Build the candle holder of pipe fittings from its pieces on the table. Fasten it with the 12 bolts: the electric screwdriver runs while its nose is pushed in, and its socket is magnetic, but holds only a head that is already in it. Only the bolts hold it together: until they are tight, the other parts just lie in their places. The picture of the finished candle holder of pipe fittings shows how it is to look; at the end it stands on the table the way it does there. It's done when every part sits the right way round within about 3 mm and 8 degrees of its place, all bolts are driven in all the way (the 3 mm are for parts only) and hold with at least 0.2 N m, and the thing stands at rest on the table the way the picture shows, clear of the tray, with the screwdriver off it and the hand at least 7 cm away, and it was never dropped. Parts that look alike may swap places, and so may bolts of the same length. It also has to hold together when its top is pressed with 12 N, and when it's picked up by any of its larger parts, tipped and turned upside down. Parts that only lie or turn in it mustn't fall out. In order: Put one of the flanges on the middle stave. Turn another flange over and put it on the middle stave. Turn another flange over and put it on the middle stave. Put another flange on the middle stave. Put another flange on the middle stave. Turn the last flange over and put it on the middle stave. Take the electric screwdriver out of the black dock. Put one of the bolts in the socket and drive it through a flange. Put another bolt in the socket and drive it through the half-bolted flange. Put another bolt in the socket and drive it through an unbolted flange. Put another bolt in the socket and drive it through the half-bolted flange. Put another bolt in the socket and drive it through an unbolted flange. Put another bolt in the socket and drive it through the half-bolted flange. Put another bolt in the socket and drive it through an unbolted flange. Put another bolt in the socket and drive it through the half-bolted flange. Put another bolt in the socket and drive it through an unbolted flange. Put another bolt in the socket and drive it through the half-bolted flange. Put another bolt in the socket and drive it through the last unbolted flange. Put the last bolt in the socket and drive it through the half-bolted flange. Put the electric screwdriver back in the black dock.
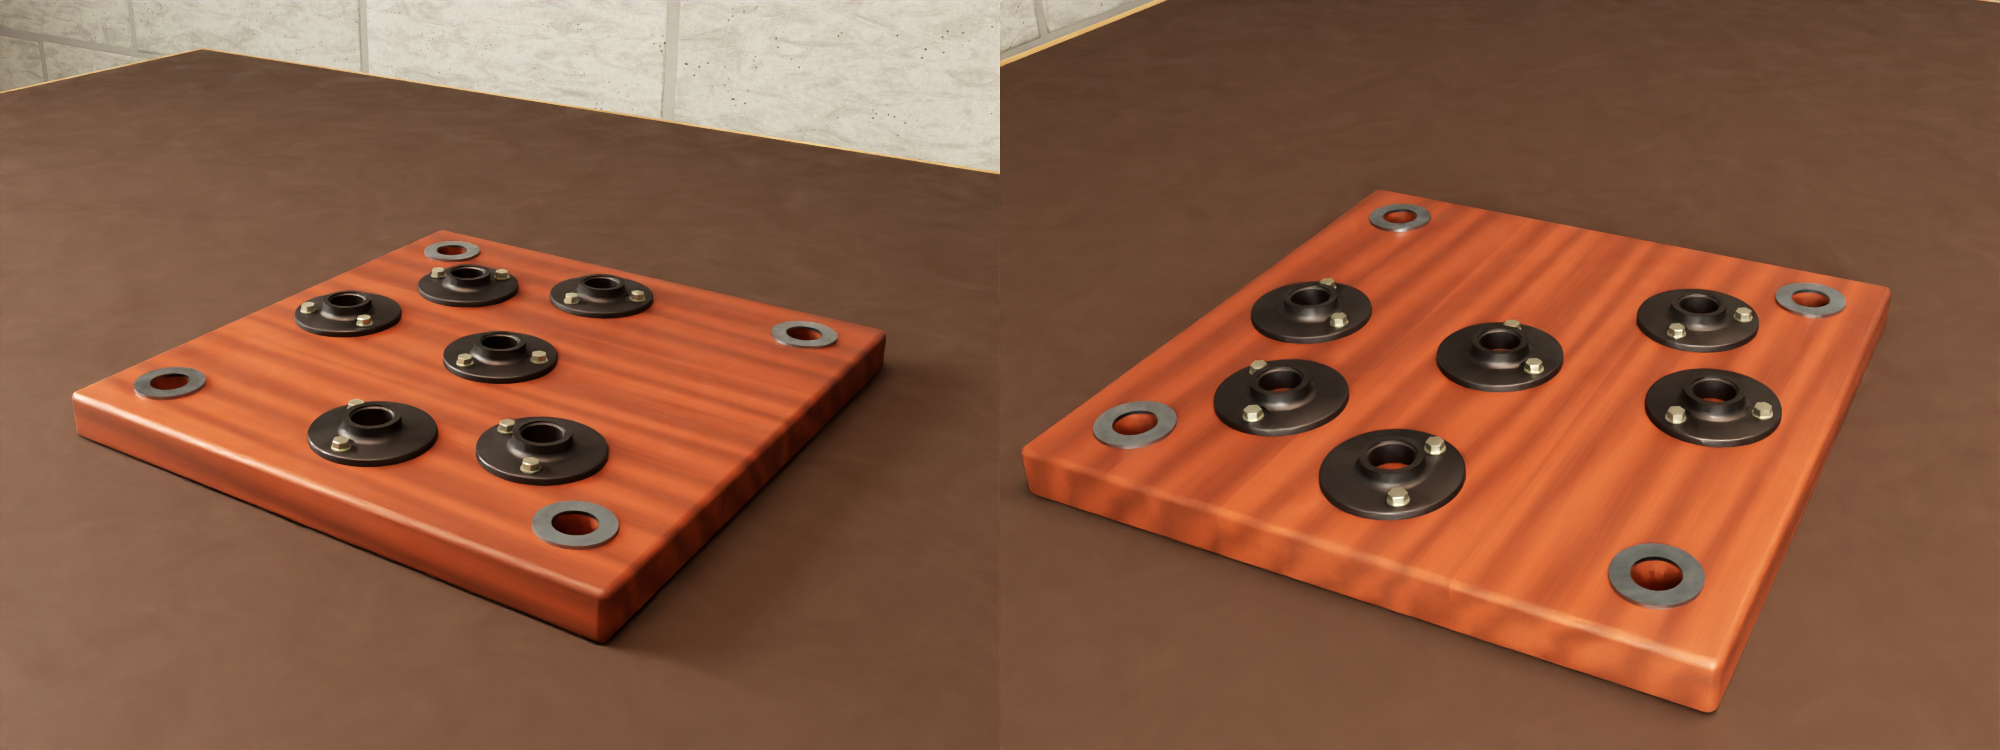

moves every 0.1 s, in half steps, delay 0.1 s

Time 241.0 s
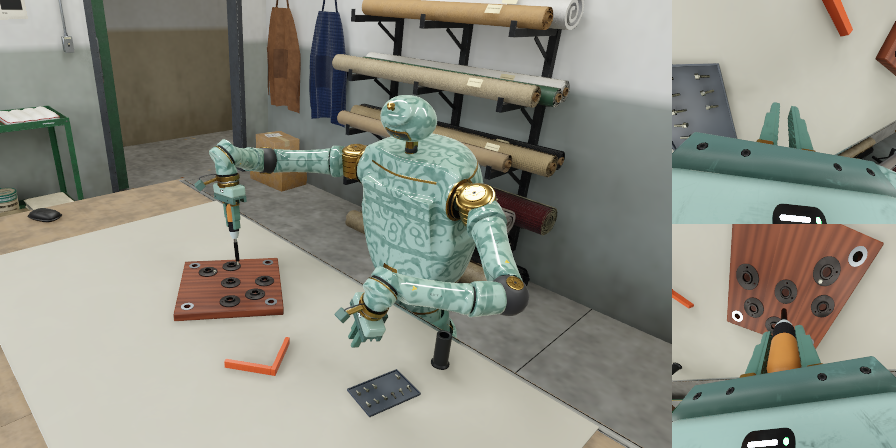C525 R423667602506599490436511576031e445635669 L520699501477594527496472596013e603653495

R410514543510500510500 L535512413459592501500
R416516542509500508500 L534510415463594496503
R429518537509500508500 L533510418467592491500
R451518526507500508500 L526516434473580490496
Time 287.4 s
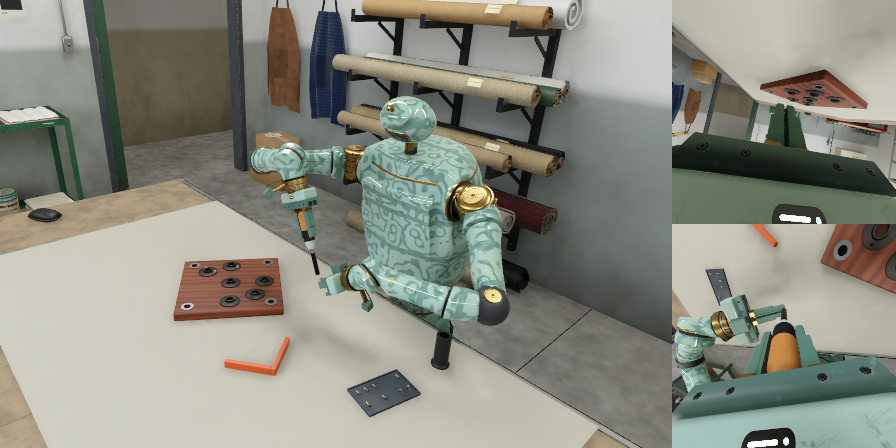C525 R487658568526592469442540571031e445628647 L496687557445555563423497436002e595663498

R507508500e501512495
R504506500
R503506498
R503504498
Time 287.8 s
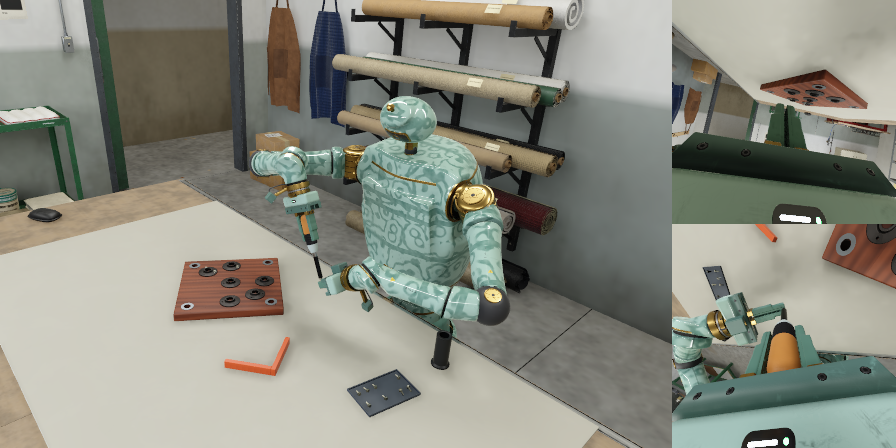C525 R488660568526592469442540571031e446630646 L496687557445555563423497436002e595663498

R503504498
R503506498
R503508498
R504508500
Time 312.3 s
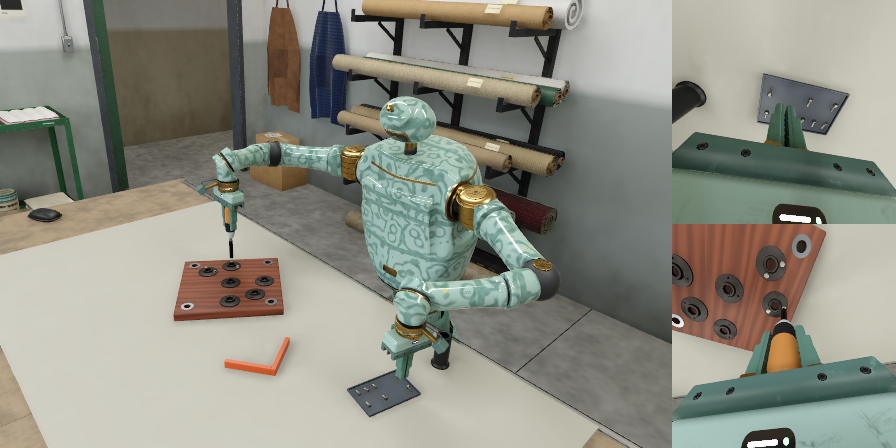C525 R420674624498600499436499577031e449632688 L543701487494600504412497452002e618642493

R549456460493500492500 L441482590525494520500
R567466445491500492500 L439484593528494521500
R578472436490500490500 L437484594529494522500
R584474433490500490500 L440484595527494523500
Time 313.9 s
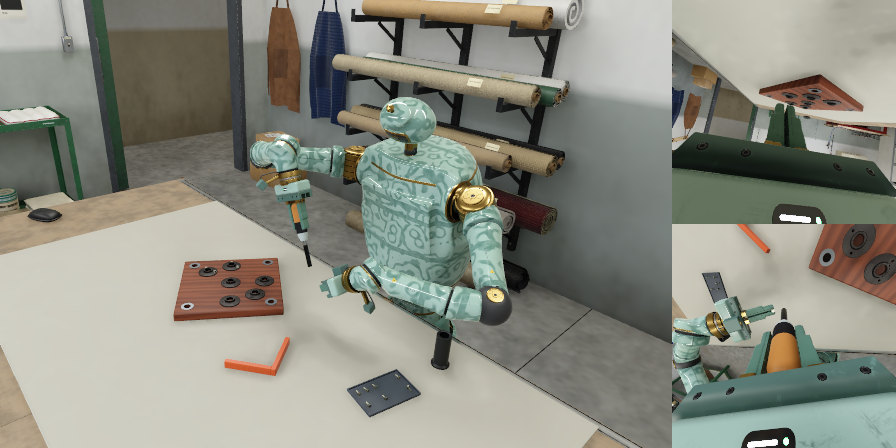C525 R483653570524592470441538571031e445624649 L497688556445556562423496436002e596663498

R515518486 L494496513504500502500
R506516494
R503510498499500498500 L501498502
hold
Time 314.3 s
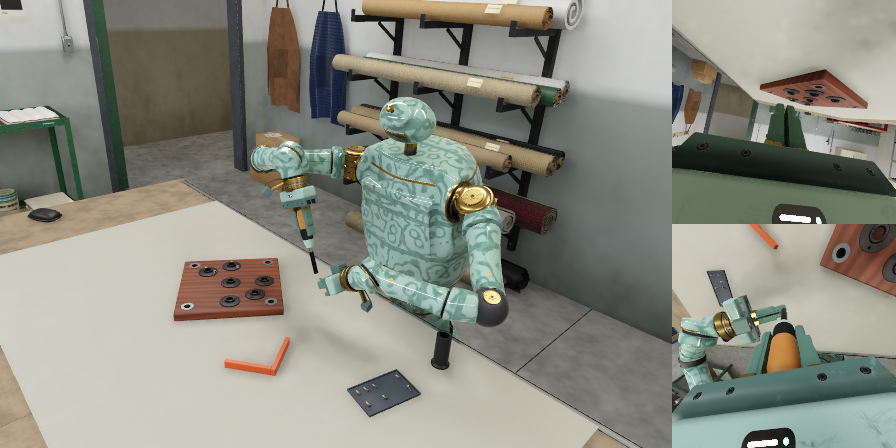C525 R485657568525592469441540571031e445626647 L496688557445554563423496436002e595664498

hold
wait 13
R503500501
R506504503
R512508505502500499500
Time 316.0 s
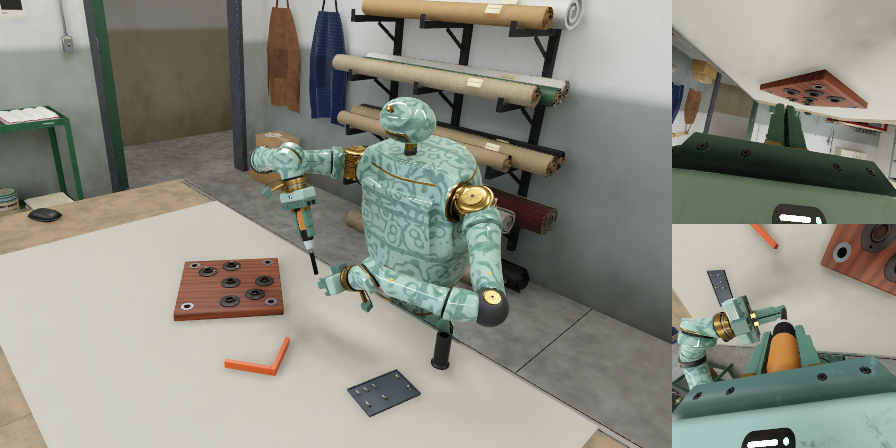C525 R485657568525592469441540570031e445627647 L496688557445554563423496436002e595664498

R512508505
R508506502
R504506500
R504506500
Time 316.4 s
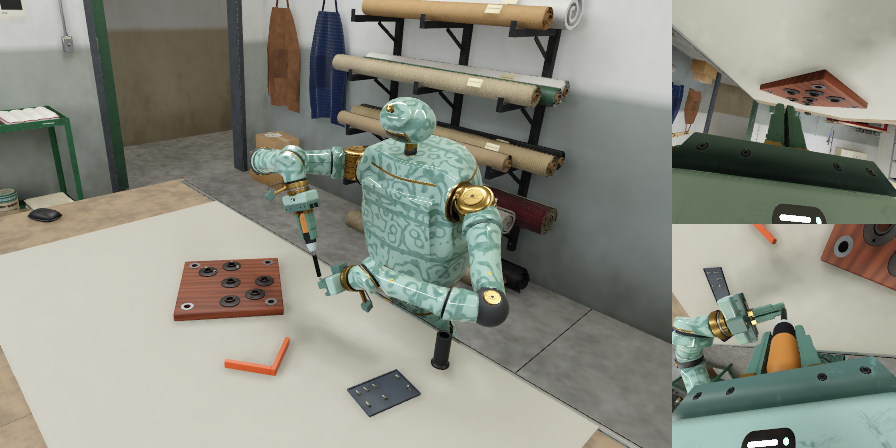C525 R487659568525592469442540571031e445628647 L496688557445554563423496436002e595664498

R504504500
R504504500
R504504500
R503506498
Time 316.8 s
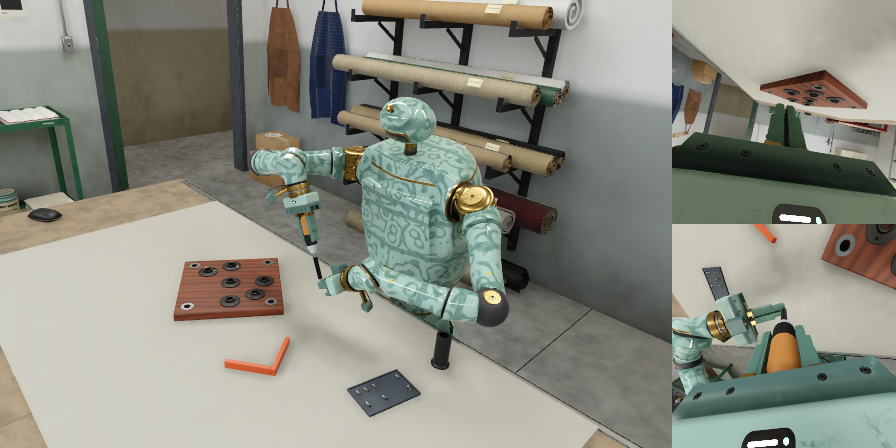C525 R488661568525592469442540571031e445629647 L496688557445555563423496436002e595664498

R503508498
R503508498
R503508498
R504508500
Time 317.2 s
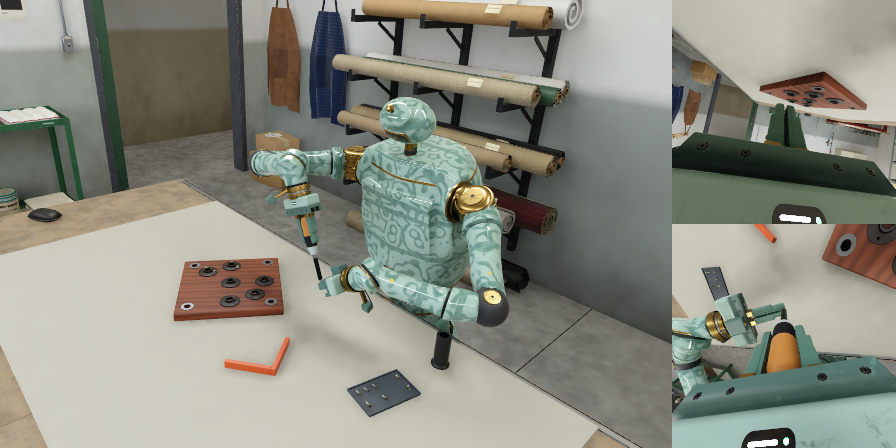C525 R488662567525592469442540571031e445629647 L496688557445555563423496436002e595664498

R505506497
R505506497
R503506498
R503504501
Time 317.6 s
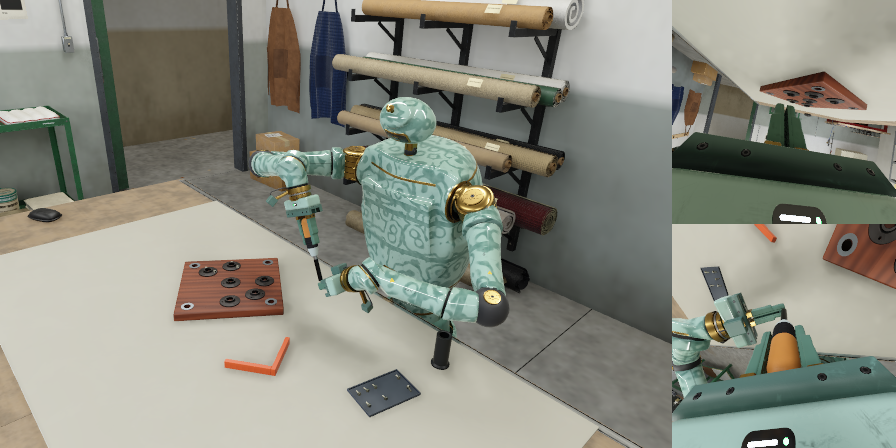C525 R488662567525592469441540571031e445630646 L496688557445555563423496436002e595664498

R501498502500500500500
R500494504 L499492503
R501496502
R501498502
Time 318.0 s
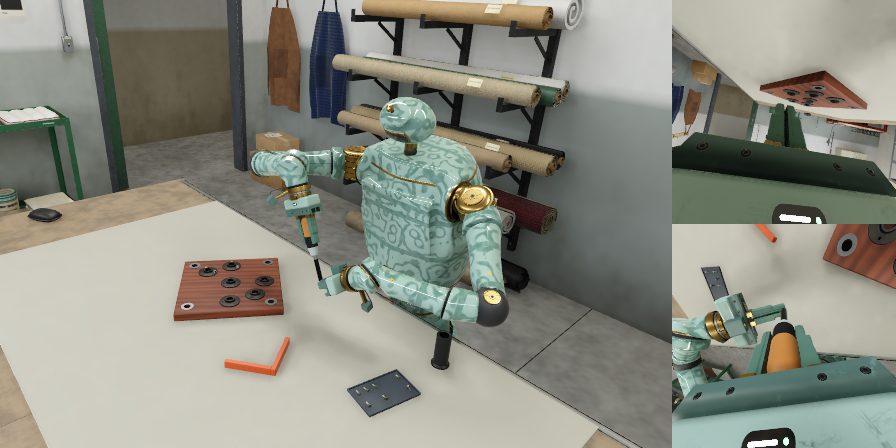C525 R488662567525592469441540571031e445629646 L496688557445555563423496436002e595664498

hold
hold
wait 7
L500498500501500502514
L500498500501500502512
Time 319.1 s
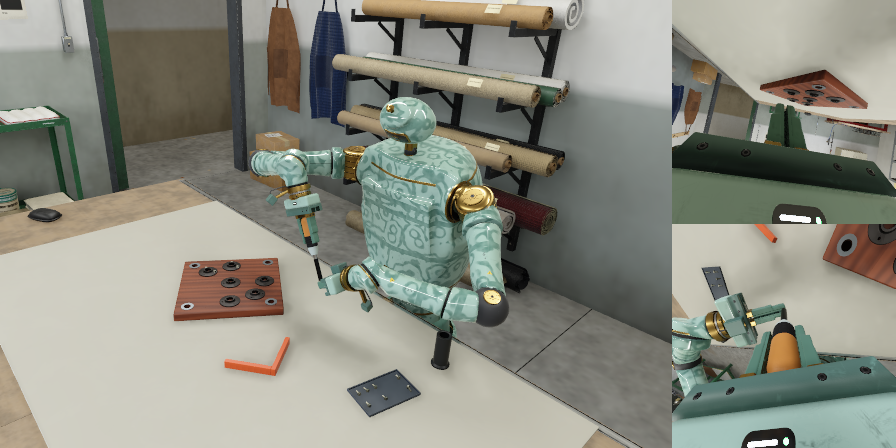C525 R488661567525592469441540571031e445629646 L496688557445555563423496436004e595664498

R501496502
hold
hold
hold
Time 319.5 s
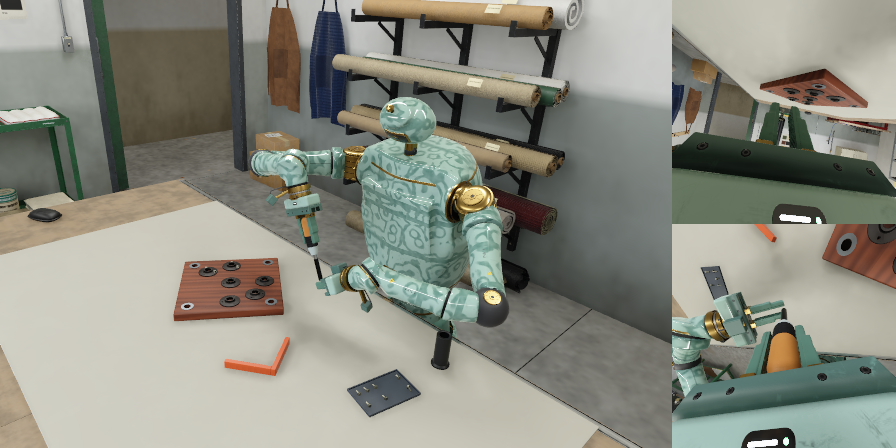C525 R488661568525592470441540571031e445629646 L496687557444554563423496436014e595664498

hold
R499484505
R493468511
R472468519501500502500e498488517 L505502493489506504500
R449482527506500506500 L511506480477516511500
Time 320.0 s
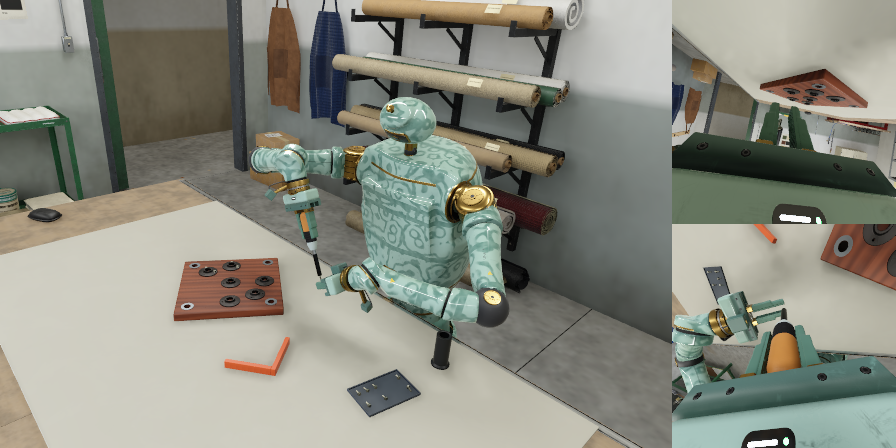C525 R486657569525592470441539571031e445627648 L496688557445554563423495437014e595664498

R428500535509500508500 L517512462459530521500
R415514540512500509500 L525516448444544530500
R413522541513500511500 L531518438437556534500
R415526538513500514500 L533516430434564534500
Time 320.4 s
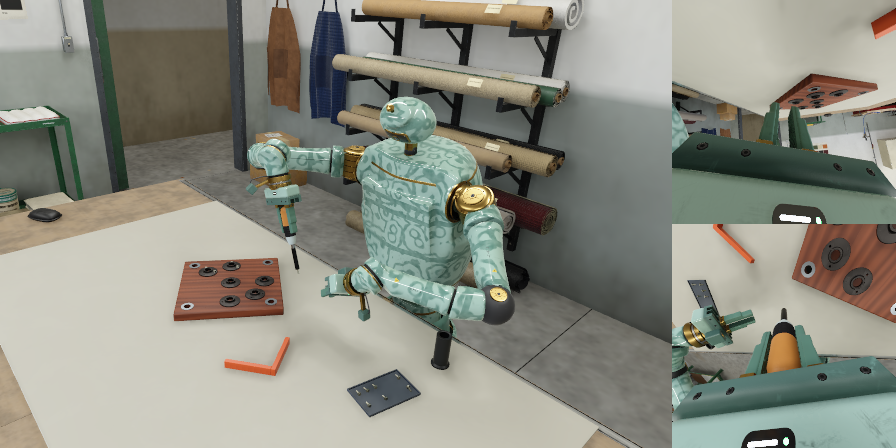C525 R467659578518596478439529574031e444626657 L501691546450567555413457475014e599661497

R413526537513500514500 L533514425433570532500
R411524538514500513500 L535512424435574528500
R413522541514500513500 L537510428438578525500
R414520543511500512500 L538510427441580523500
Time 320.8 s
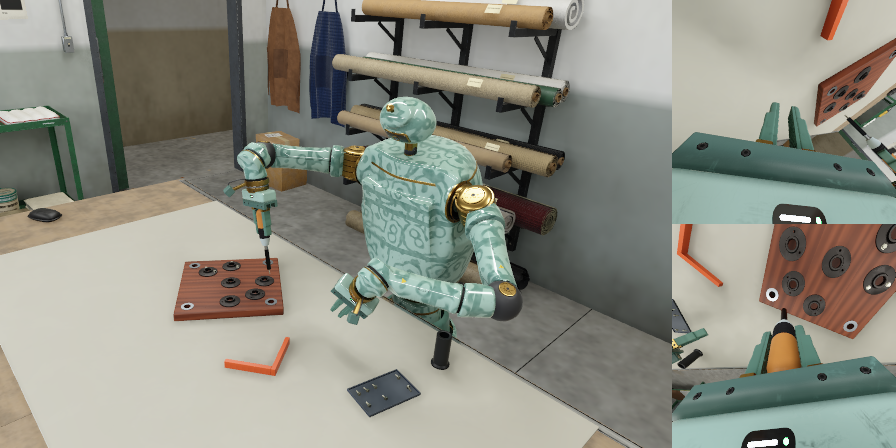C525 R450664585511598486437517575031e444627661 L508694532460580545428442538014e601658495

R416524539511500512500 L537510428444582519500
R417528537514502513500 L537512428446586515500
R429526532511500512500 L536514426450588510500
R445524529509500508500e500518504 L535514424453590507500
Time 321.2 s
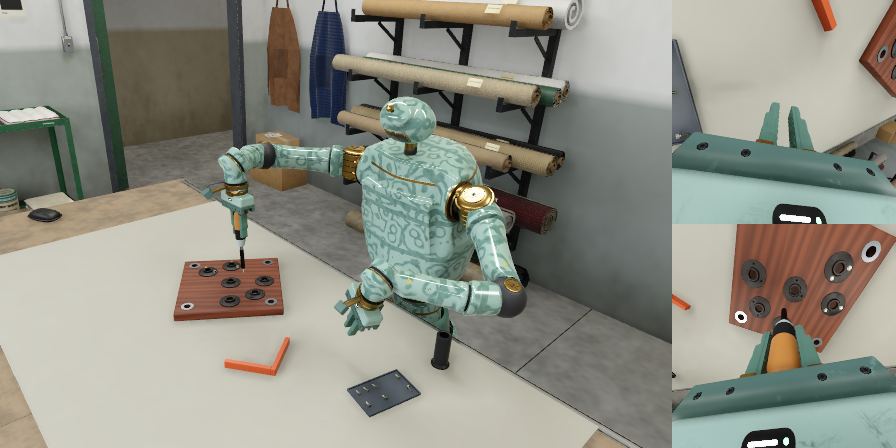C525 R430670594501600496436504577031e444628664 L518698513475592530487466593014e602654494

R466520522506500506500 L534514427458592504500
R488518511 L534514427461594500500
R500514504501500502500 L536514426463596496500
R503510501 L537514428467594491500
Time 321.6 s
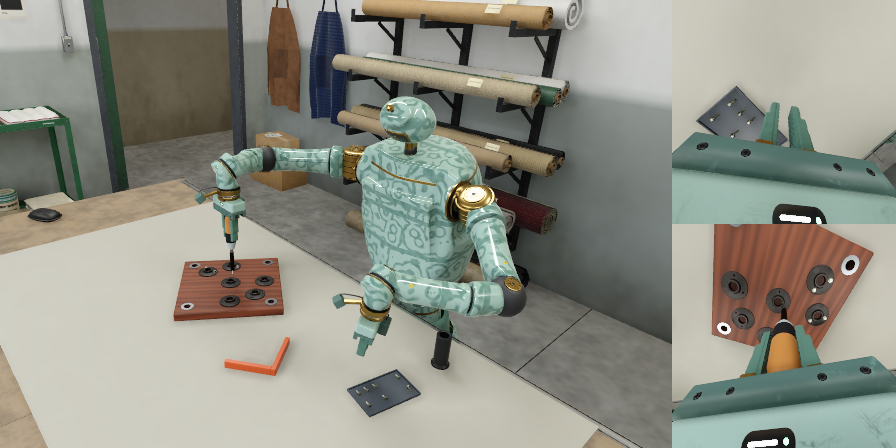C525 R426675597499600499436500577031e444631665 L525700498488598516547492588014e602654494

R503504501501500502500 L529520446476576491500
L517532469483552491500
L508536486490532494500
L504532495494518497500
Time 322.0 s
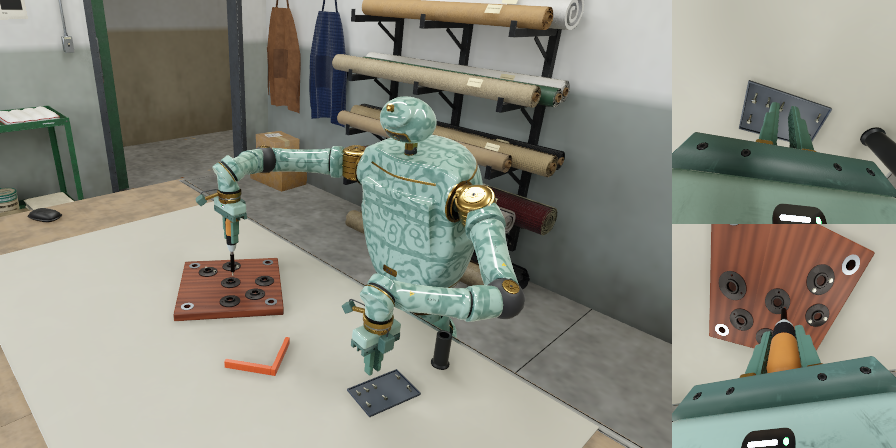C525 R426676597498600500436499577031e444632665 L530706487499600504584498554014e601656495

R500498500 L502522499496510498500
L504514502497506499500
hold
L501500502
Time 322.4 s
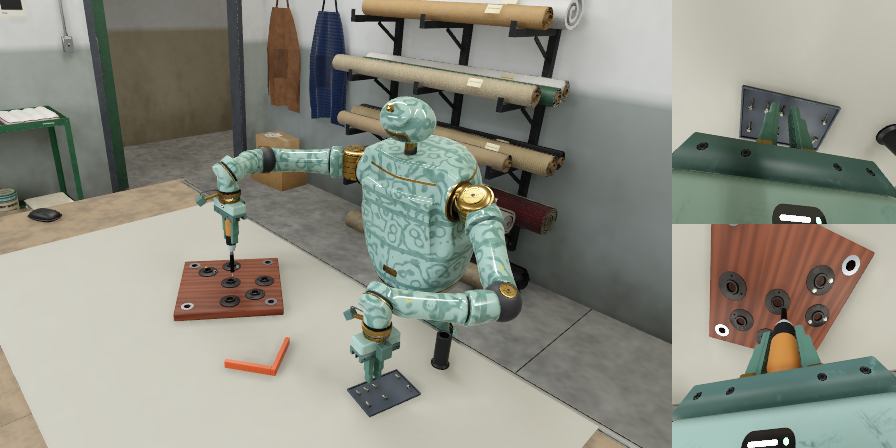C525 R426676597498600500436499577031e444632665 L530711487501600502588499547014e601659496

L501500502500500500500
hold
hold
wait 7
R502500503
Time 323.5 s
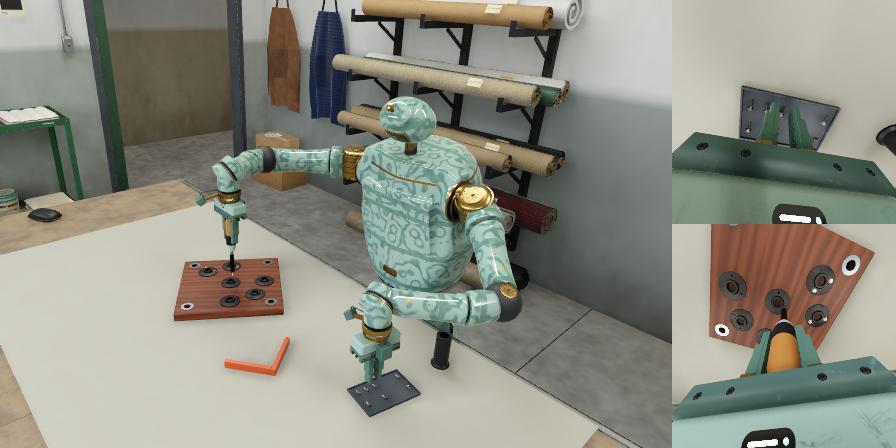C525 R426676597498600500436499577031e444632665 L530711487501600502588499547014e601659496

R502502503
R502504503
R502504503
R502506503
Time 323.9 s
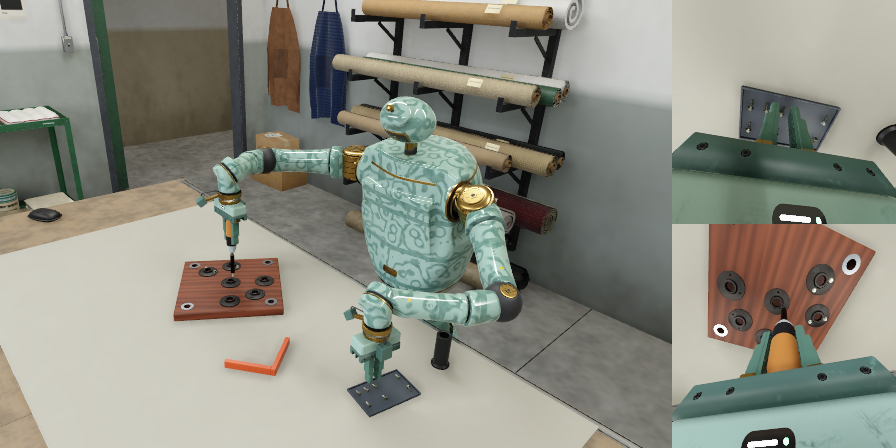C525 R426677598498600500436499577031e444633666 L530711487501600502588499547014e601659496

R502508503
R501508502
R501506502
R501496502
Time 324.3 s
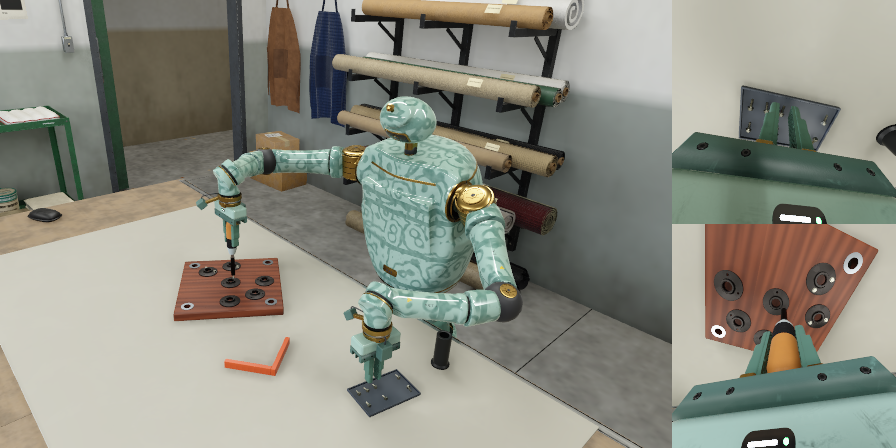C525 R426679598498600499436499577031e444634666 L530711487501600502588499547014e601659496

R501494502
hold
hold
hold
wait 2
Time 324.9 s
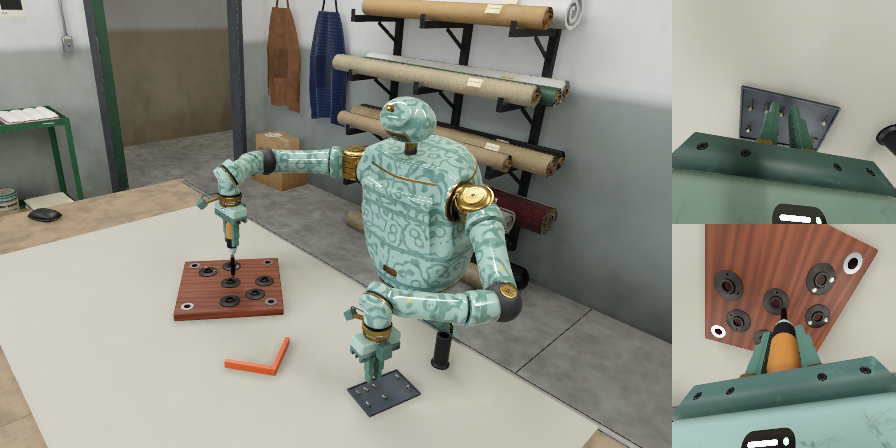C525 R426679598498600499436499577031e444634666 L530711487501600502588499547014e601659496

R502498499
R502498496
hold
R501500502
R501500506
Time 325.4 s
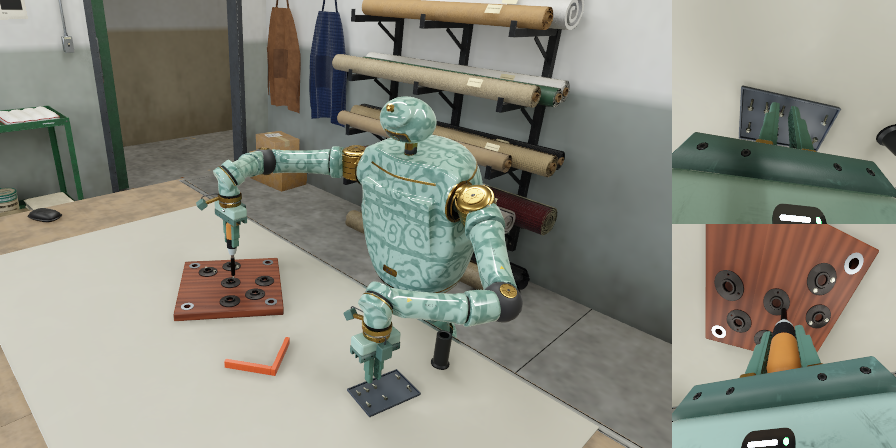C525 R426679598498600500436499577031e444634666 L530711487501600502588499547014e601659496

R502500508
hold
R500500500
R496502498
